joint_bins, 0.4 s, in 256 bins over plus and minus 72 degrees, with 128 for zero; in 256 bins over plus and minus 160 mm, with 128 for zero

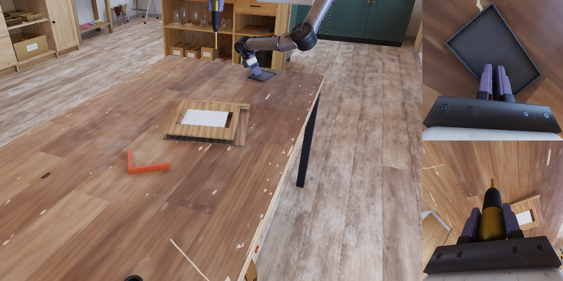R joints 85 56 -77 123 -87 99 72, 428 -241 379, -1 0 -100, 8 100 0, 36. L joints 46 -9 -108 85 66 -102 -139, 199 -85 23, -21 44 -87, 90 43 0, 7. Torso joints 419. Base. Camera 1948 346 650, -80 -32 -51, -37 93 0

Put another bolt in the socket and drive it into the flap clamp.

128 128 128 128 128 128 128 1 128 128 128 128 128 128 128 9 128 128 128 128
